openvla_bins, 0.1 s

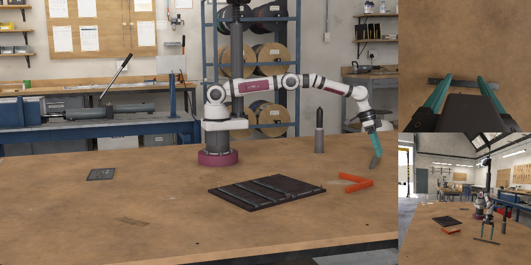R 720 79 1684, 32 95 1, -46 17 -87, 62. Camera 447, -3 -98 -18

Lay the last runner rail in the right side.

128 130 129 127 128 128 214
